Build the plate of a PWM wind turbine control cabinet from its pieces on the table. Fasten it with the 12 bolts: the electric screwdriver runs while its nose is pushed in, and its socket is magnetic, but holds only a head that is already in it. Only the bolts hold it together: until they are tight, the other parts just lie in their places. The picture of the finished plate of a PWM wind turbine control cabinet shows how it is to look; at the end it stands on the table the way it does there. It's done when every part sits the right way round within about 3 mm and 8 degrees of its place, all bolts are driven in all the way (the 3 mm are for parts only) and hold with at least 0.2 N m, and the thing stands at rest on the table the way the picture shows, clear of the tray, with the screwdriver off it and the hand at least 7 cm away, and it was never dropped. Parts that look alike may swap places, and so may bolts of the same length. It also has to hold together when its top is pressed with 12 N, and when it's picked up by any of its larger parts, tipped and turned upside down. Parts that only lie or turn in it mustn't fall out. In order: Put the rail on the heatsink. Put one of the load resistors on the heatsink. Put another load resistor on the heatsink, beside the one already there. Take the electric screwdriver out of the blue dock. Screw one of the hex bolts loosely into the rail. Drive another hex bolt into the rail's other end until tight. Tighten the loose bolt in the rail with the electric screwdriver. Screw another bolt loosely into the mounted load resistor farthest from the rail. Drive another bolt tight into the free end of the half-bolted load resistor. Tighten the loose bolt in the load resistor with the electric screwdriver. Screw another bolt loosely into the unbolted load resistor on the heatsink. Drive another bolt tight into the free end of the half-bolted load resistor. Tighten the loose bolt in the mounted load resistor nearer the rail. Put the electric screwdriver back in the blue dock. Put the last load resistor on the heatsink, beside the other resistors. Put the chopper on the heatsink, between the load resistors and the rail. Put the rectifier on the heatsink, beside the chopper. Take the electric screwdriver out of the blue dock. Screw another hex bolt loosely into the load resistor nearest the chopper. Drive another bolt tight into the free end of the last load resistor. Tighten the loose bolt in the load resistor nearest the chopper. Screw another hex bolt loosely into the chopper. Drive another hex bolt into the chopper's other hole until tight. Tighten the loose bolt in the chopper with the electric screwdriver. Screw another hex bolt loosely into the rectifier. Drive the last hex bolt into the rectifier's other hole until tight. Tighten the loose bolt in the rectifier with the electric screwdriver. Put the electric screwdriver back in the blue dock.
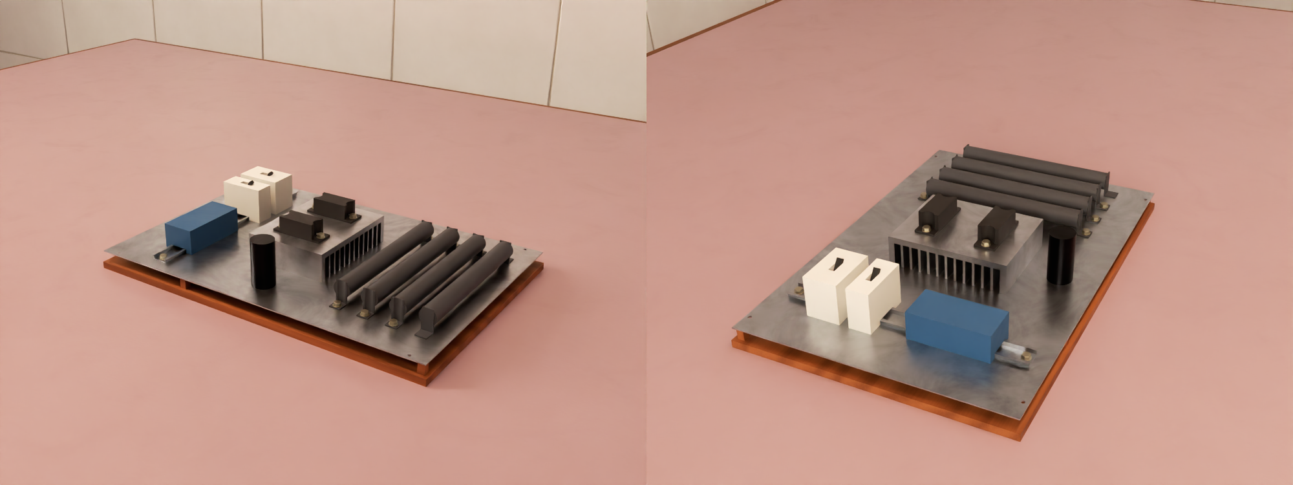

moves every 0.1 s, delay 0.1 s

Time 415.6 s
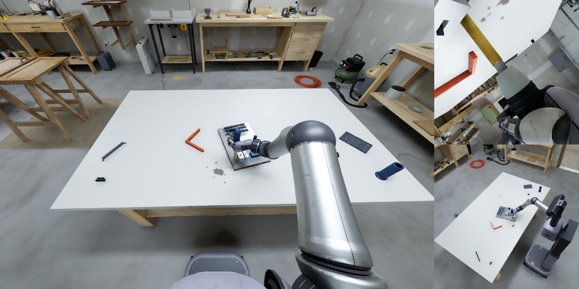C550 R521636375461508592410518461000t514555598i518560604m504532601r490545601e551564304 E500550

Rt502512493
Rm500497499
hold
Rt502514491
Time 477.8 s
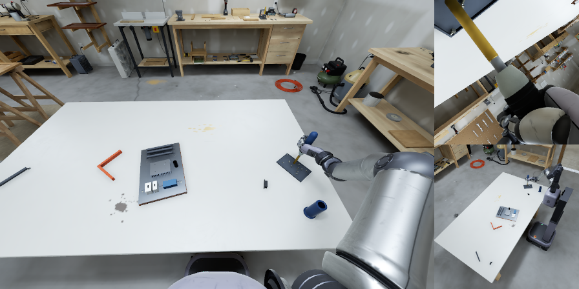C550 R608636368536507593408517535000t514556598i518561604m504532602r490546602e590566284 E500550

R499488500
R499490500
Rt502514491
hold
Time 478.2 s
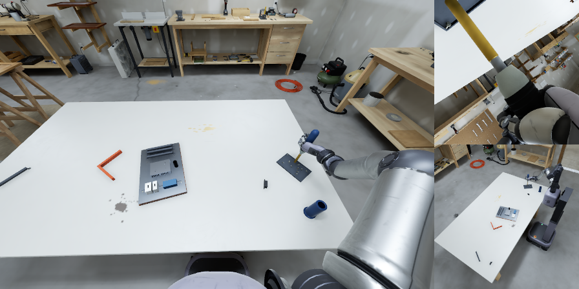C550 R609633369536507593408517535000t514555598i518560604m504532602r490546602e590564283 E500550

hold
hold
Rt502513492
hold
hold
Rt502514491
hold
hold
hold
Rt502513492
hold
hold
Rt502514491
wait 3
Rt502513492r500499499
hold
hold
Rt502514491r500499500
hold
hold
R498499499499499500500i499492498r500501500
R496499499497499499500m500497498r500502501
R492500499494498499500
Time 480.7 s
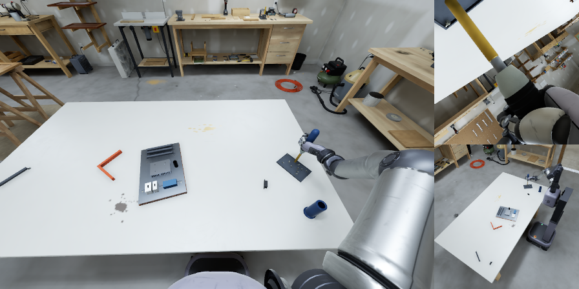C550 R609633369536507593408517534000t514556598i518560604m504532602r490545601e590563283 E500550

R487500500489497498500i499492499r500499500
R482501500484496497500r500499499
R478501500480495496500m500497499
R475502500478495495500r500501500
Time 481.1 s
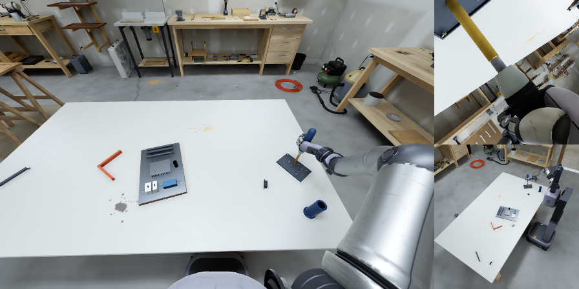C550 R605634369533516593407522530000t514556598i517561605m504532601r490545602e587560285 E500550

R475502501478495495500t501513492r500499500
R476502501479495495500
R479502501481495496500
R483501501485496497500t502514491r500501500
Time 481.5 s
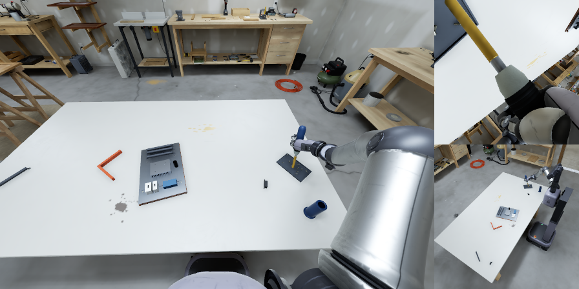C550 R598636369529535589407532518000t514555598i517560605m504532602r490545601e579553289 E500550

R489500500490498498500r500502501
R493499499494499499500
Rm500496497r500499500e499498501
R498498499t502513492r500499499
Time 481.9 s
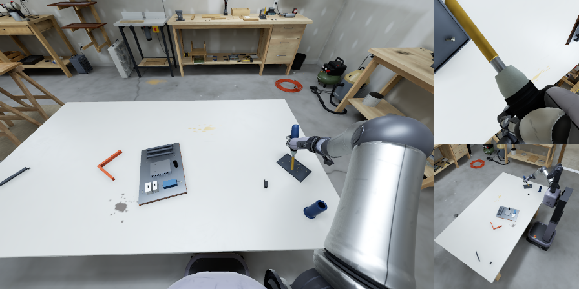C550 R594637369528546584408537510000t514556598i517561605m504532602r490546602e573551292 E500550

hold
Rm500497499
Rt502514491m500498499r500499500
hold
Rm500497498
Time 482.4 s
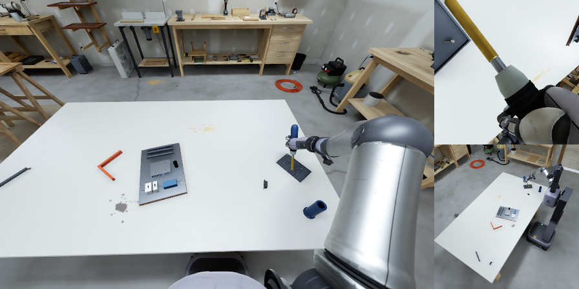C550 R594638370528547584408537510000t514556598i517561605m504532601r490544601e573551292 E500550

Rr500501500
Rr500502501
hold
Rt501513492r500499500
Rr500499499
hold
Rt502514491r500501500
Rr500499500
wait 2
Rt501513492r500501500
Rr500502501
hold
R500498499r500499500
R501499500501500500500t502514491m500497499r500499499
R503499503504500501500
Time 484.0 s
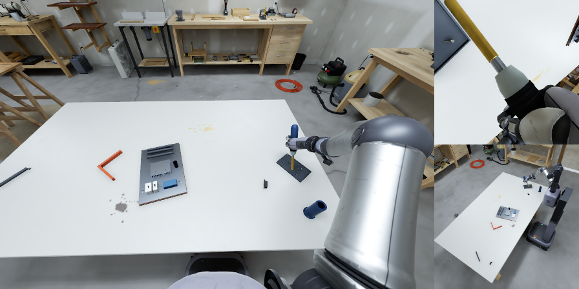C550 R594638370528547584408537510000t514555599i517560605m504532601r489546602e573552292 E500550

R505499507508500502500
R509498512513500504500t501513492r500499500
R512498516517500505500m500496497
R514497519520500506500i500492498
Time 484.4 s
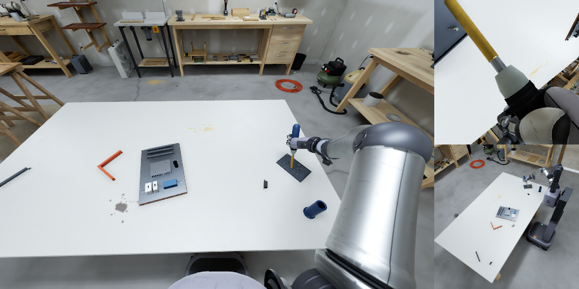C550 R596638373526539588407534513000t514555598i517560605m504532602r489545601e576555291 E500550

R516497520521500506500r500501500
R516498519522500506500t502514491m500497499r500502501
R515498517520501505500
R512498514517501504500m500498499r500499500
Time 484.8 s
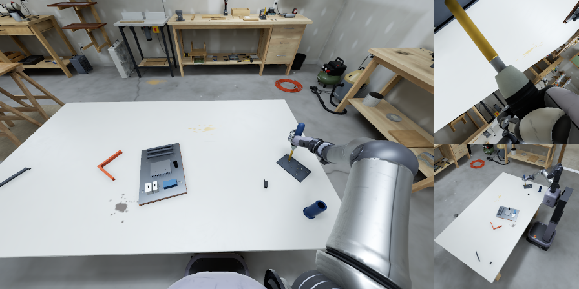C550 R601637380524520595405523519000t514555598i517560604m504532602r489546602e582566291 E500550

R509498510513500503500t501513492m500496498r500499499
R505498505508500502500
hold
Rt501514491r500499500
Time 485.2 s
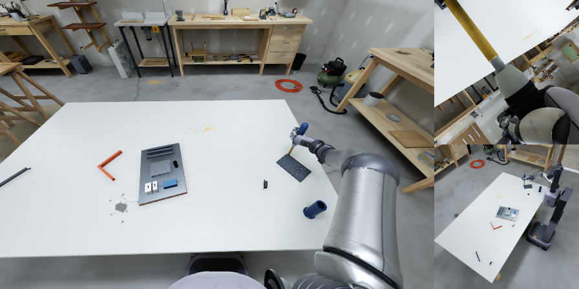C550 R604637383524507597404517523000t514555598i518560604m504532602r489545601e583576291 E500550

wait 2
Rr500501501
Rt501513492m501496497r500502501
Rr500502501
hold
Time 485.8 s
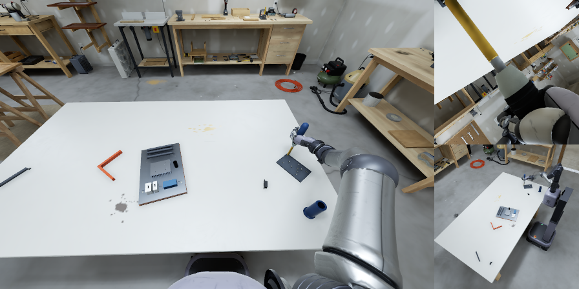C550 R604637383524507597404517523000t514555598i518560604m504532602r489545602e584577291 E500550

Rt502514491i500493499m501496497
Rr500499499
Rm500496498
Rt502513492m500497499
Rr500498499
R499498499m500497499
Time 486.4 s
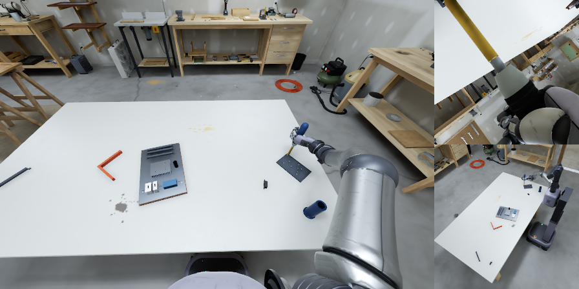C550 R604637383524507597404517523000t514555598i518560604m504532601r489545601e584577291 E500550

R499499499
R499501499t502514491r500501500
R498502499m501496497r500501501
R498502499
R498501499t502513492r501499500
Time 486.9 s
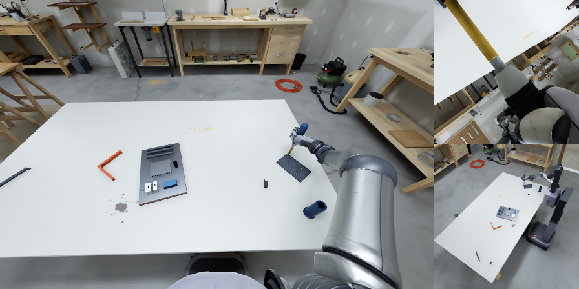C550 R604637383524507597404517523000t514556598i518560604m504532602r489545601e583578291 E500550

Rr501500500
R499500498m500496498r500501500
R498500497r499500500
R498499494t503514491r500499499
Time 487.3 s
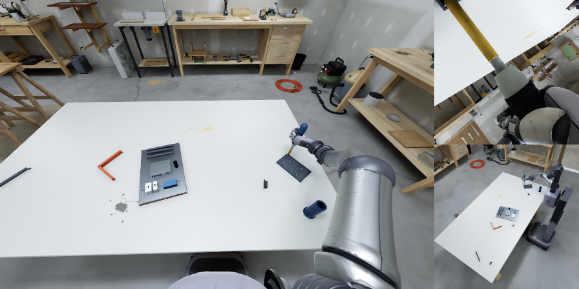C550 R604638383524507597404517523000t514555598i518560604m504531601r490545601e583578291 E500550

R498499490m500497499
R495499488t502514491r500499500
R490499488r500499500
R488500492m501496497
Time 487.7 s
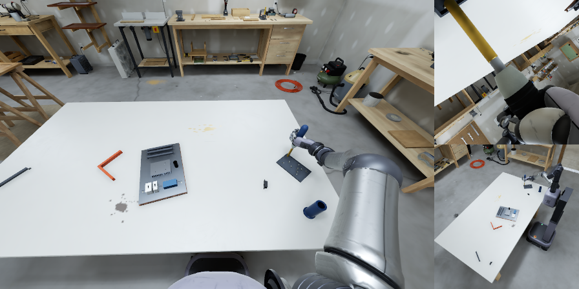C550 R603638381524507597404517523000t514556598i518560605m504532602r490544601e584576291 E500550

R490499498t502513492r500501500
R494499503r500502501
R498499507m501496497r500501500
R501499509t503514491r500499500
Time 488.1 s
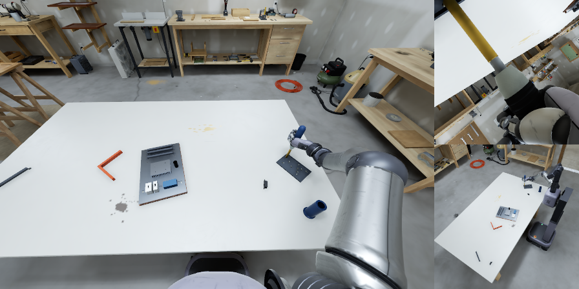C550 R600638380524507597404517523000t514555598i518560604m504531601r490546601e584574291 E500550

R503499508m500496498
R504499507m500497499
R505499505r500501500
R504499504
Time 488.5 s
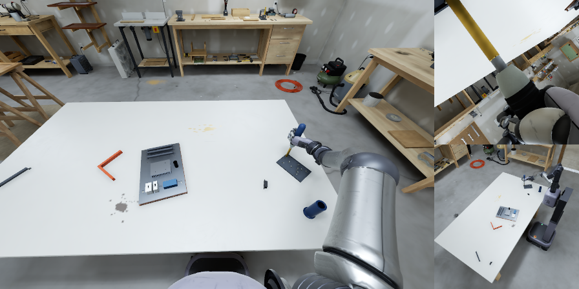C550 R601638383524508597404517523000t514556598i518560605m504532601r490545601e583576291 E500550

R503499503
R502499502r500498499
Rt502513492
hold
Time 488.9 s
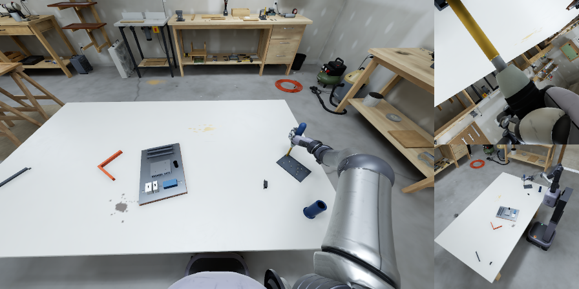C550 R603638384524508597404517523000t514556598i518560605m504532602r490545601e583578292 E500550

hold
Rt502514491r500501501
hold
hold
Rr500501500
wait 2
R499498500r500498499
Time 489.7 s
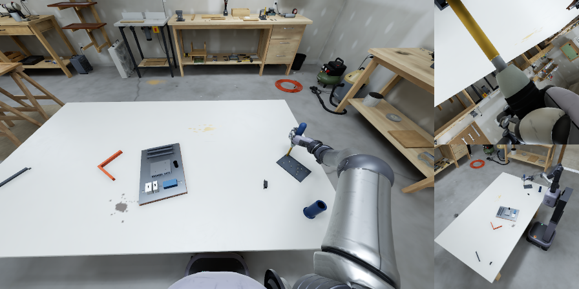C550 R603638384524508597404517523000t514556598i518560605m504532602r490546601e583578292 E500550

R499497499
R499494498
R498491497501500500500
R498490496r500501501
R498490496
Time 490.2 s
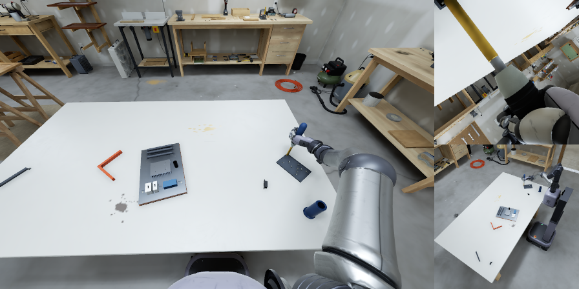C550 R603637383524507597404517523000t514556598i518560605m504532602r490544600e583577291 E500550

R498493496
R498495497500499500500r500501500
R497498495499496498500
R495500493498492495500
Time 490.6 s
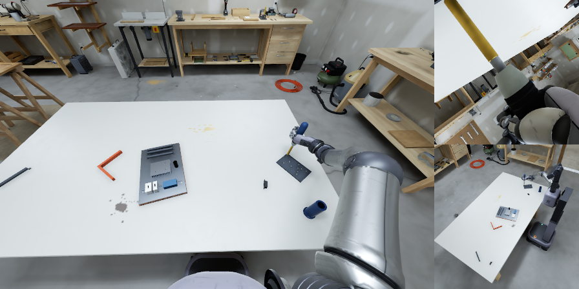C550 R602635383524507597404517523000t514556598i518560605m504532602r489545601e584575291 E500550

R492501489496488492500r500498500
R489503486495484490500r501498499
R488503484494481488500r500499500
R487504484494480487500r500502501
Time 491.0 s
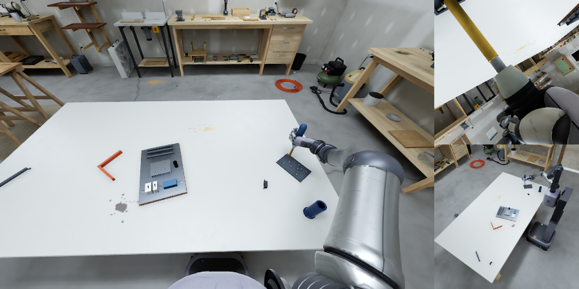C550 R600636380514508599404524511000t514556598i518560605m504532602r490544601e583574291 E500550

R487504484493479486500i499492498r500501501
R486504484494479486500r500501500
R486504484494479486500t502513492e495498503
R486504484494479486500
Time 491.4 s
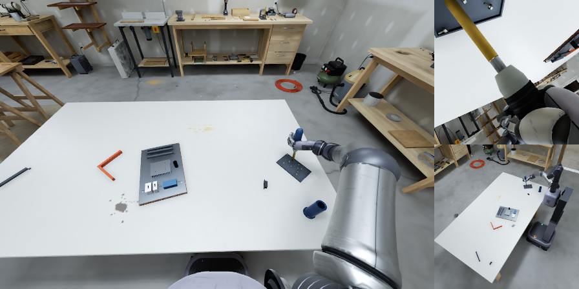C550 R596638375493514599408538488000t514556598i518560604m504532602r490545602e581573292 E500550

R485504484495479486500r500498499
R485504483497479485500t503514491i499493499
R485504483499479485500
R485504484500479485500r500500501
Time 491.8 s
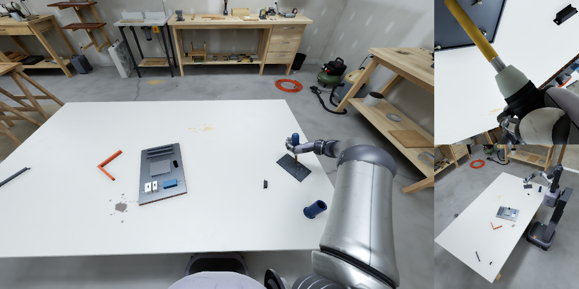C550 R591640370473522594421551466000t514555598i517560604m504532602r490544601e579572294 E500550

R486504484501479485500i500492498r500501501
R486504485502479485500r500502501
R486504485502479485500t502513492r500503501
R486504485502479485500r500501500
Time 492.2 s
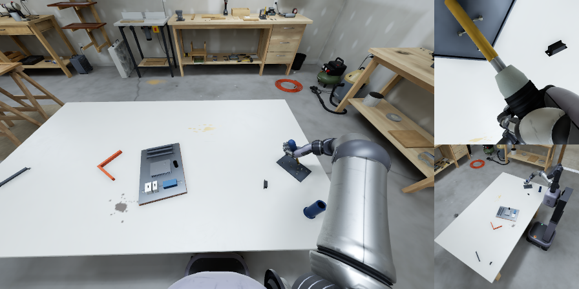C550 R586642365457527586440563450000t514556598i518560604m504532602r490545601e576570295 E500550

R486504485502479485500r500499499
R486504485503479485500i499493499r500497499
R486504485504479485500t503514491r500497499
R485505485506479486500r500499500
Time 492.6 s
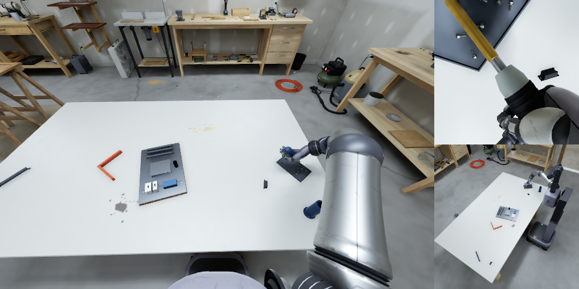C550 R582644361443532575464572441000t514555598i518560604m504532602r490545601e572567297 E500550

R485505484507479487500i500492499r500502501
R485504484508479488500r500503501
R485505484508479488500t502513492e489485501
R485505485509479488500r500499499
